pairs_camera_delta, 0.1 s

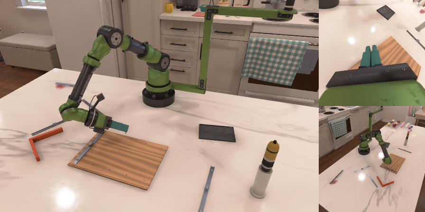R -140 88 930, 85 31 42, 44 0 -90, 6. Camera 632, -1 -84 -54

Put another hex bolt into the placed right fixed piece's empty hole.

position x=-32 y=-3 z=+5 rotation rx=+9.9 ry=+13.8 rz=+5.9 grip=-6
